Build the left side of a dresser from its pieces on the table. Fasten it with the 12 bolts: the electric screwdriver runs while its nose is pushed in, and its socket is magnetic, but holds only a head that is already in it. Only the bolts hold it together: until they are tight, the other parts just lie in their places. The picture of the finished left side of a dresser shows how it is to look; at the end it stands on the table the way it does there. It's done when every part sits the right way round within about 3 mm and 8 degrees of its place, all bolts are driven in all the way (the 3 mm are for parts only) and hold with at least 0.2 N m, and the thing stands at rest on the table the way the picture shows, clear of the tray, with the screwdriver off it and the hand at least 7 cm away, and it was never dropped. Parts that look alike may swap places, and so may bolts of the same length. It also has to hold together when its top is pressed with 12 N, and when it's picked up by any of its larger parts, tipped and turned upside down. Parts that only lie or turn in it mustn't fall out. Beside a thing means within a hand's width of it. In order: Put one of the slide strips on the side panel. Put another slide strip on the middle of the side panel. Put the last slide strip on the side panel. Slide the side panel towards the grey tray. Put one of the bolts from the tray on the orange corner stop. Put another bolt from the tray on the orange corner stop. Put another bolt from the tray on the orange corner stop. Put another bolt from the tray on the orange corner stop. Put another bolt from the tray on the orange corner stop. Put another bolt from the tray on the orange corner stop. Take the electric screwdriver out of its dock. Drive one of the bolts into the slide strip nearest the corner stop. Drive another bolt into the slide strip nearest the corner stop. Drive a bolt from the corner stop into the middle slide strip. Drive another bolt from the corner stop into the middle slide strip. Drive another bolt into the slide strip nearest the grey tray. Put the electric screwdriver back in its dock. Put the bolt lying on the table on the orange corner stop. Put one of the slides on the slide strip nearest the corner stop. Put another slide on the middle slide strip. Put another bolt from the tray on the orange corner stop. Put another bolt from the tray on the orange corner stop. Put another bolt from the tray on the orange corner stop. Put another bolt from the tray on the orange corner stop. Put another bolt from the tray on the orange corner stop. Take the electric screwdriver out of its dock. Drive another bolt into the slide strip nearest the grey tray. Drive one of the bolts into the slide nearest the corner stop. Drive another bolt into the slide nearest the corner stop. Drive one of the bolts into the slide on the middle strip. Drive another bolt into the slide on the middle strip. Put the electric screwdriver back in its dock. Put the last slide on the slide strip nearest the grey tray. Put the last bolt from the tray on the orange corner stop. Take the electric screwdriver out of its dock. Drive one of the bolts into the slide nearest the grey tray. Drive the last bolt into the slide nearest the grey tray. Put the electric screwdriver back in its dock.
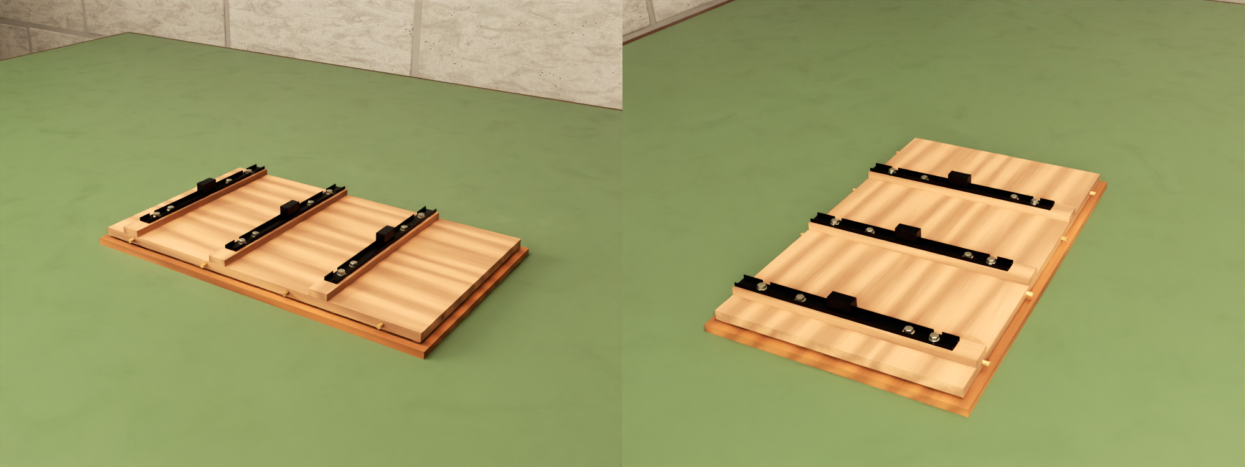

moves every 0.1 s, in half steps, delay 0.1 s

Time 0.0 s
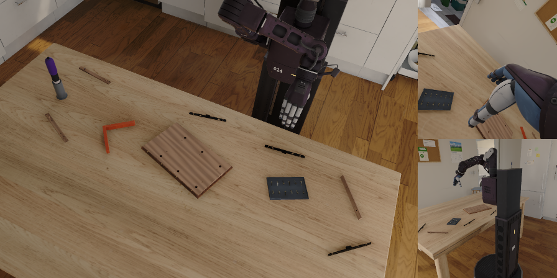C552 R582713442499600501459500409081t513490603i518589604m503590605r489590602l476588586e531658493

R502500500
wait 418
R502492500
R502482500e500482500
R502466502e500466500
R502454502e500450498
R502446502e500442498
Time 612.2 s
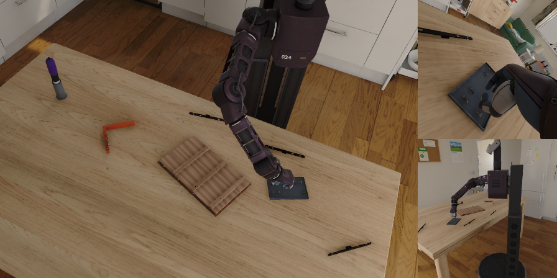C552 R585797429500600499598500522002t515529591i515550591m505537563r492534555l482532550e530715464

hold
hold
hold
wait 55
R501506508
R501514514500504500500
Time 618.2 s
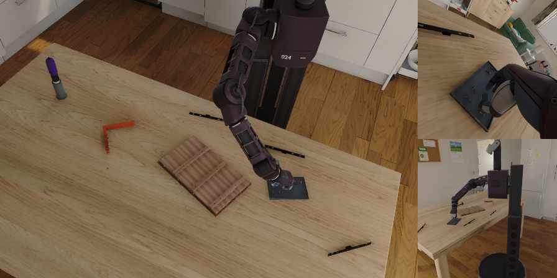C552 R585799430500600499597500522002t515529591i515550591m505537563r492534555l482532550e531717464

R500522520
R503522518500504502500
R503518514
R502514506
hold
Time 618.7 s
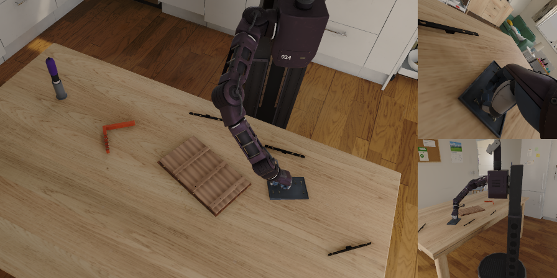C552 R585804433499600499598501520002t515529591i515550591m505537563r492534555l482532550e530719465

R502504502
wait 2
Ri500500501
hold
Rt500504500i500496501
hold
Rt500504500i500495500
R500500500500500500500t500504500i501495500
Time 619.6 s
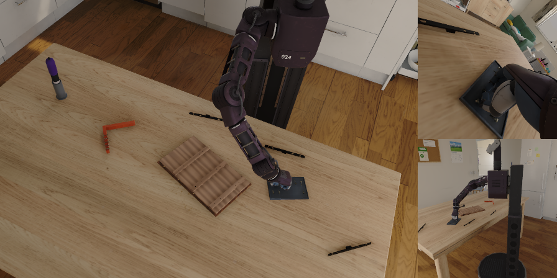C552 R585804433499600499598501520000t515532591i515547591m505537563r492534555l482532550e530720465

Rt500504500
R500502500t500500499i500499500
Rt500502498i500497498m500500499r500500499l500500499
Rt500503497i500497497m500500497r500500497l501500498
Rt501504498i501496498
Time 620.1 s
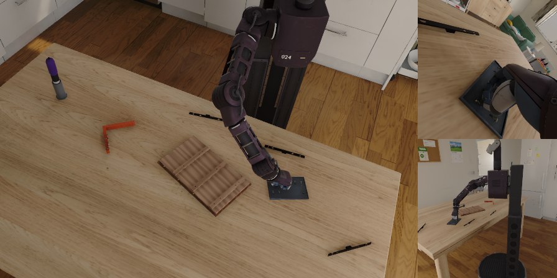C552 R585804433500600499598501520000t515533590i516544591m505537563r492534555l482532550e530720465

Rt501505498m500500497l501500498
Ri501495498m500500497r500500498l500500498
Rt501506497i501494497r500500498l500500498
Rm500500497r500500498l500500498
Rr500500498l500500498
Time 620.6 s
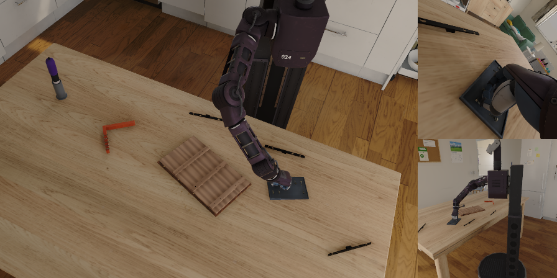C552 R585804433500600499598501520000t515534590i516544591m505537558r492534551l482533547e530720465

R502498502t500503498i500496498m500500498r500500498
R502492502t500503499m500500498r500501498l500501499
R502488502m500500499
R502486502t501504499
Rt501505498m500500499r500501499l500501499
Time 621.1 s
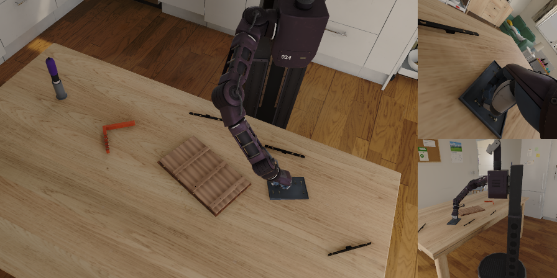C552 R585803433500600499598501520000t515534590i516544591m505537555r492535549l482533545e530719465

hold
Rm500501498l500501499
Rt501504498r499501499l500501499
hold
R500498502
hold
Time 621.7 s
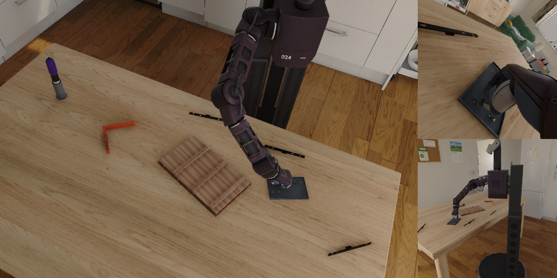C552 R585802433500600499598501520000t515534590i516544592m505538553r491536547l482535543e530718465

hold
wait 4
R502496502
R502486502
R502474502
R502458502
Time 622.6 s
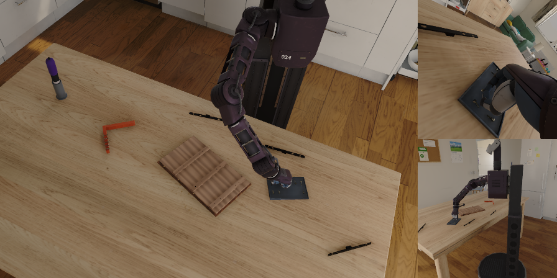C552 R585801433500600499598501520000t515534590i516544592m505538553r491536547l482535543e529717465

R500446502i501495497
R500444500
R500450500
R502460502
R504468502
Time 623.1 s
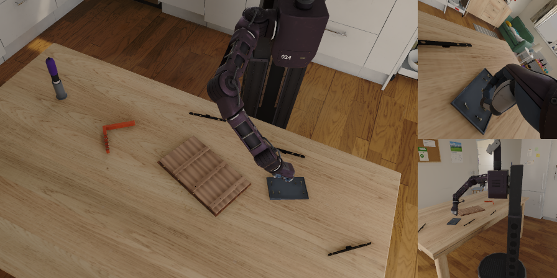C552 R585790433499600499598501520000t515534590i516544592m505538553r491536547l482535543e526708464

R502482502
hold
hold
hold
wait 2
B500499499
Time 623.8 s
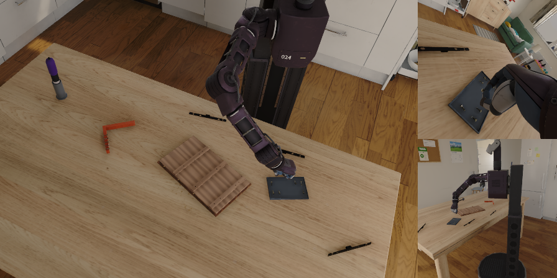C552 R585786433500600499598501520000t515534590i516544592m505538553r491536547l482535543e525705464

B498492491
B495481479
R498498504 B492468466
B488457454
B486449445
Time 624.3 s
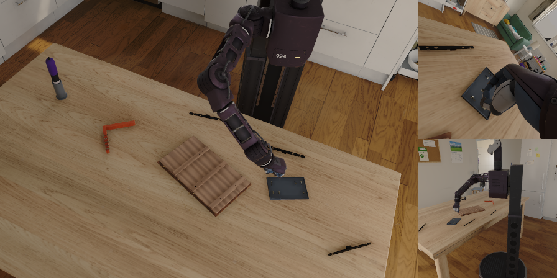C552 R573786436499600499599501515000t515534590i516544592m505538553r491536547l482535543e513705470

B484445439
B483441436
B483442436
B484444438
B485450445
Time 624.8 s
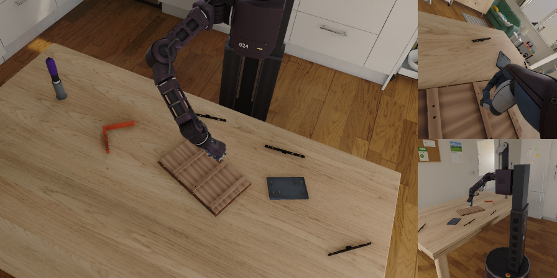C552 R519786453499600499600501493000t515534590i516544592m505538553r491536547l482535543e469705499

B488458455
B491468465
B495480477
B498492490
Rt500503498
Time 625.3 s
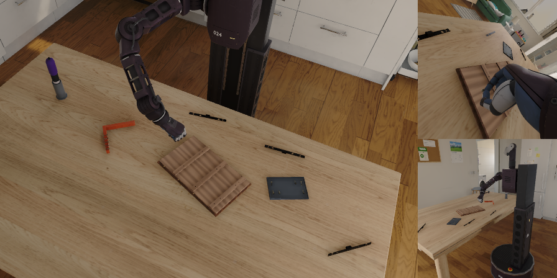C552 R485786473500600499598500478000t515534590i516544592m505538553r491536547l482535543e443705525

hold
hold
hold
hold
hold
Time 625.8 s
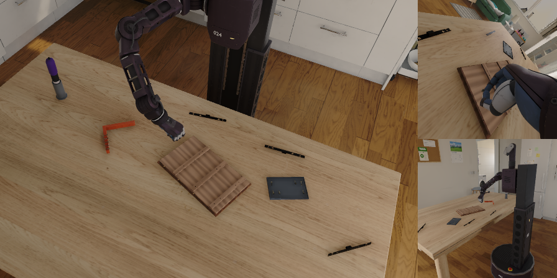C552 R485786472499600499597501478000t515533590i516544591m505538553r491536547l482535543e442705525

hold
hold
hold
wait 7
R488500503500506500500
R467500508500514498500
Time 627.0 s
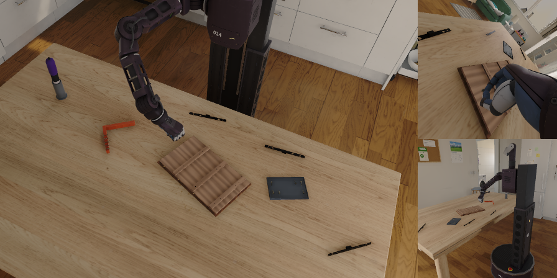C552 R485786472499600499597501478000t515533590i516544591m505538553r491536547l482535543e442705525

R441502514498524496500t501504499
R423506516498532496500
R408508519496540496500
R402508521496544496500i501495496
R398508522496544494500
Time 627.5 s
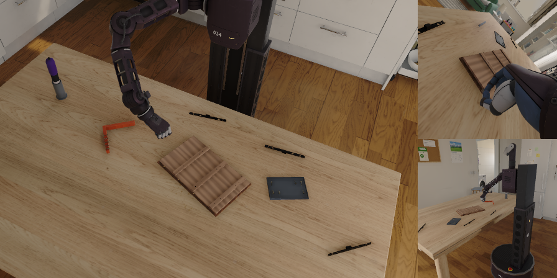C552 R470787475502600498591498458000t515534590i516544592m505538553r491536547l482535543e435706535

R400508523496544494500
R398510522496544496500
R396510520496544496500t500502499i501496497m500500501
R396512520494544498500m500499501r500499501l500500501
R396510520494544498500m500499502
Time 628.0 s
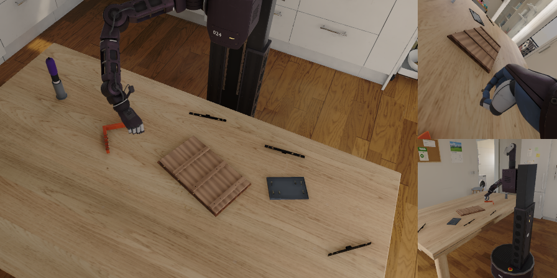C552 R445790480505600494569492428000t515534590i516544591m505538553r491536547l482535543e427709551

R402506521494542498500l501499501
R406504519494540498500
R416504518494536498500
R427506515496532500500
R445512510496526500500
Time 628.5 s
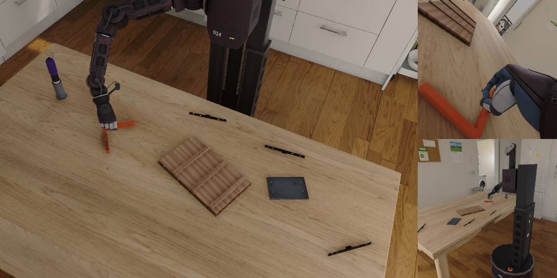C552 R421792485505599487540486409000t515533590i516544591m505537555r491535548l482534544e425713561

R467522506498516500500
R486528503500508500500
R498526500
R502516500
hold
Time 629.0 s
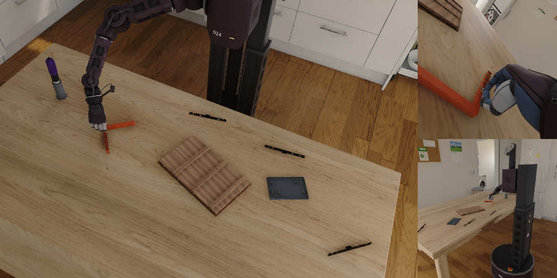C552 R413797486504599486528485405000t515533590i516544591m505537555r491535548l482534544e426718561

hold
hold
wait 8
R502500500
R502504500498502500500
R502508500
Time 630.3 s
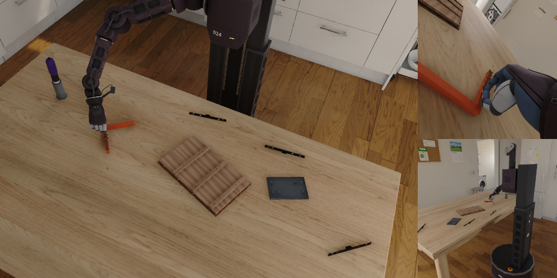C552 R413798486504599486528485405000t515533590i516544591m505537555r491535548l482534544e426719561

R502508500
R502506498
R504504500
hold
hold
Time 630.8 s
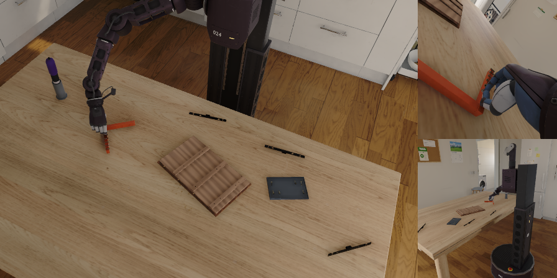C552 R413800486504599485527484405000t515533590i516544591m505537555r491535548l482534544e427721561

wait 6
R502500500
hold
hold
R502500500
R502502500
R500504500
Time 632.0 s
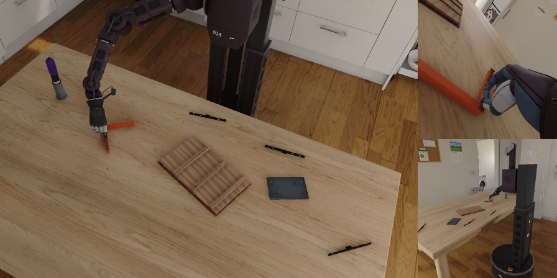C552 R413800486504599485527484405000t515533590i516544591m505537555r491535548l482534544e427721561

hold
R498502500
R496500500t500503500i501495497
Rm500500499r500501499l500501499
hold
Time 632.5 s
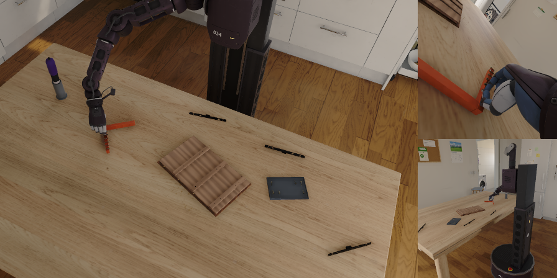C552 R412800486504599485527484405000t515534590i516544591m505537555r491535548l482534544e427721560

Rt500502500
Rr500500501
Rm500500501l500499501
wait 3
Rt500501500i500497498
Rt500501500i500499500
Rt500498500i500502500
Rt500496500i500504500
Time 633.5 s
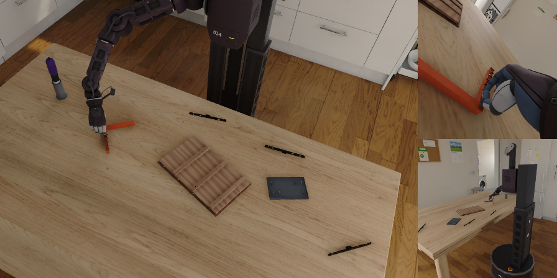C552 R412800486504599485527484405000t515534590i516544592m505537555r491536549l482534544e427721560

Rt500495500
Ri500503500
R502500500
Rt500497502
Rt500497502
Rt500496502
R502496500
R500488500
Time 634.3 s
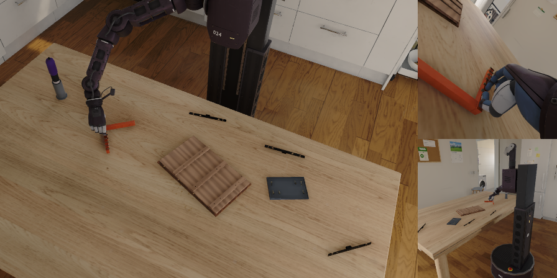C552 R412800486504599485527484405000t516531590i516549592m505537555r491536549l482534544e427721560

R496480502
R490472501t500501500i500501500m500500502r500500501l500500501
R486472501t499502500i499501500m500499504l501499502
R484474499m500500505r500498503l501498503
R488482501m500500505r500498503
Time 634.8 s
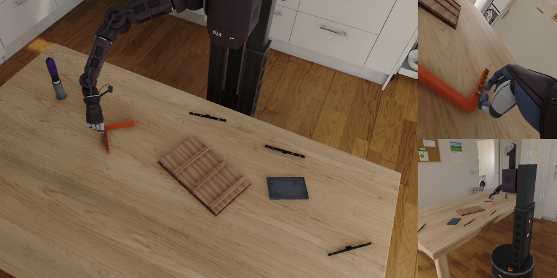C552 R410796486503599485527484405002t515528591i516549592m505537556r491536550l482534545e426718561

Rm500500502r500500503l500499502
Rm500500502r500501503
Rm500500502r500500502l500500501
Rl500500501
Rr500499501
Rl500500501
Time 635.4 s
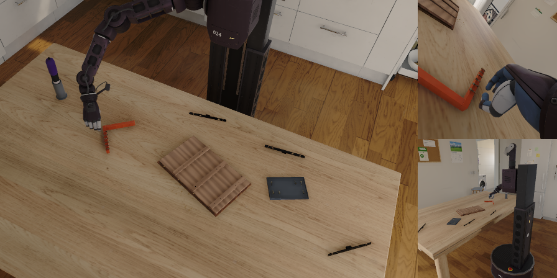C552 R408794486504599485527484405001t515529591i515550592m505536562r491534555l482532549e426717561

Rr500500501
Rr500500501
Rl500501501
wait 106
R502496500
R502486500
R502470500
R504450502
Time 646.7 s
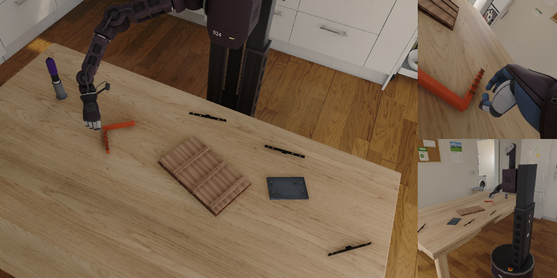C552 R408792486504599485527484405001t515529591i515550592m505536562r491534556l482533550e425717561

R502430502
R502414500
R502402498
R502396498
R500394500
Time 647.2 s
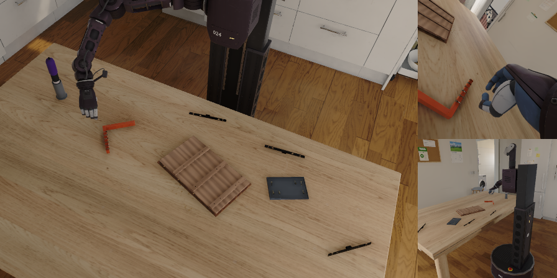C552 R408774486503599485527484405001t515529591i515550592m505536562r491534556l482533550e422705566

R500394500
R502392502
R504396502
R504404502
R506416502
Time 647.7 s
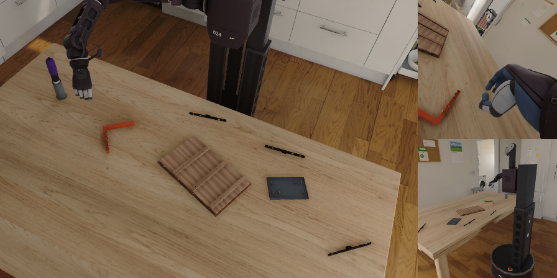C552 R408748486503599485527484405001t515529591i515550592m505536562r491534556l482533550e421692572

R506426500
R504438500
R502444500
R502456500
R502466498
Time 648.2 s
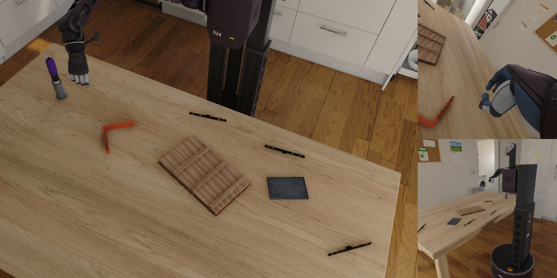C552 R408732486503599485527484405001t515529591i515550592m505536562r491534556l482533550e422685575

R502480498
R502492498
hold
R504500500
hold
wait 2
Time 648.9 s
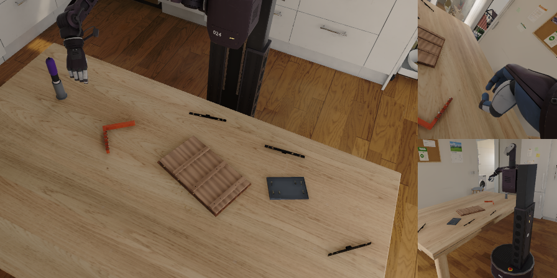C552 R408729486504599485527484405001t515529591i515550592m505536562r491534556l482533550e422683575

B501496493
B502488479
B504479462
B505471448
B506465437
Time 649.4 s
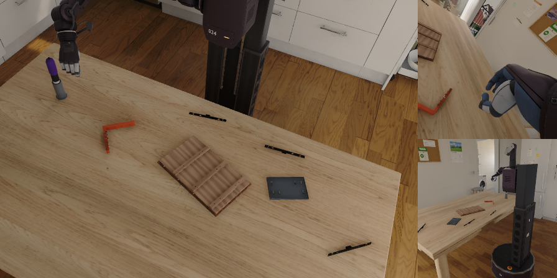C552 R397729497502599485520485403001t515529591i515550592m505536562r491534556l482533550e418683582

B506461430
B506459426
B506460428
B505463434
B505468442
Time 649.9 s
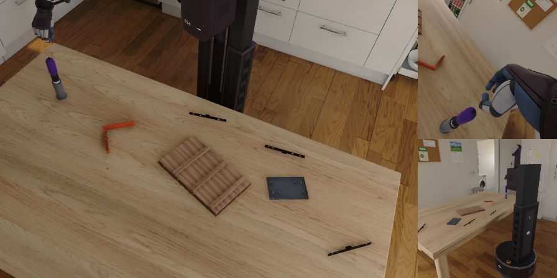C552 R361729544499599484495484401001t515529591i515550592m505536562r491534556l482533550e404683619

B504475455
B503484470
B501493487
hold
hold
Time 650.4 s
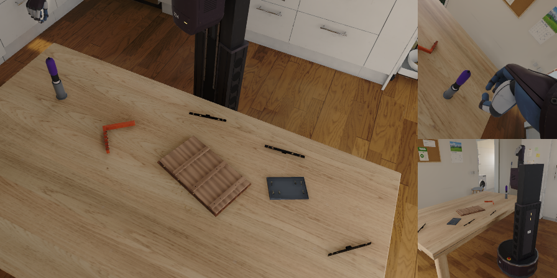C552 R350729568497599484484484403001t515529591i515550592m505536562r491534556l482533550e401683642

hold
hold
hold
hold
hold
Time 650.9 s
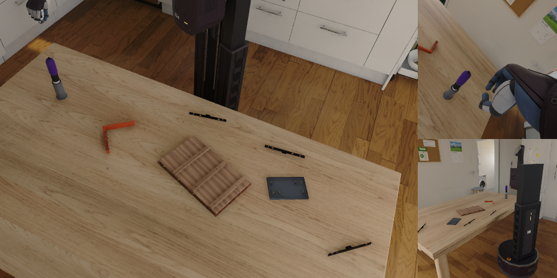C552 R350729567497599485484484403001t515529591i515550592m505536562r491534556l482533550e401683642

hold
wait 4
Rt500499501i500502503m500500501
Rt500492507i498511510m499499510r500499505l501499501
Rt500479513i499524514m498511529r499502524l501498514
Rt501466512i502534510m497536540r498526544l499511534
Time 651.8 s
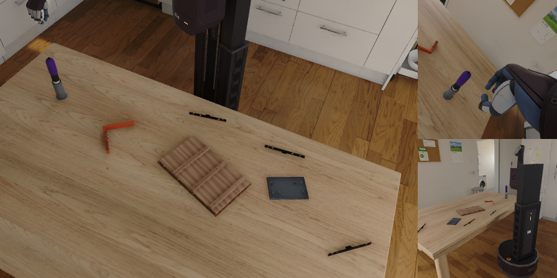C552 R350729567497599485484484403008t515525595i514556599m505535568r491533558l482532551e401683642

Rt500470506i504528503m499547532r498549541l495539539
Rt498479500i504516498m500540515r499549524l493555523
Rm501524503r499532505l493546503
Rm500512500r500516498l498523494
Rr500509498l500508496
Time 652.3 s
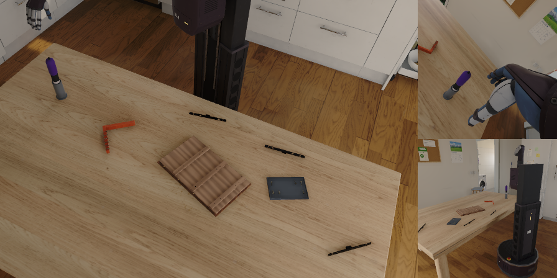C552 R350729567497599485484484403081t513491604i518589604m504585606r489583603l475584588e400683642

Rr500505499l501503498
Rt500499500
hold
hold
hold
R502504498499504492500
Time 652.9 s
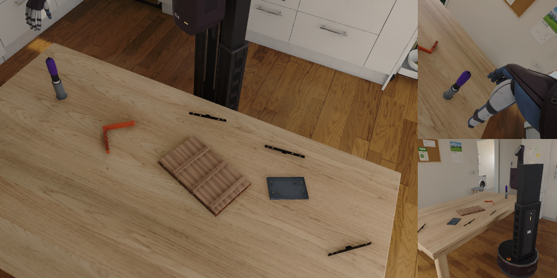C552 R350729567497599485484484403081t513489603i518589604m503589606r489590602l476588586e401683642

R502512496495510482500
R500524494490518469500
R498530494487524461500
R498536494484526453500
R498538494480528450500
